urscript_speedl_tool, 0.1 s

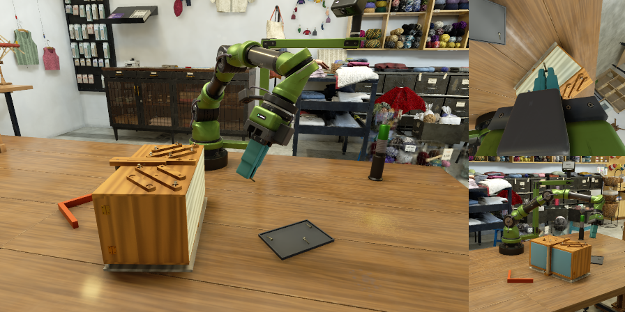R 26 210 521, -43 89 -14, -48 -35 -80, 6. Camera 400, 0 33 95, 100 -1 0

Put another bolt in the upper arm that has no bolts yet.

speedl(in_tool([-0.139, 0.134, 0.030, -0.47, -0.45, -0.83]), a=5)
rq_move(255)
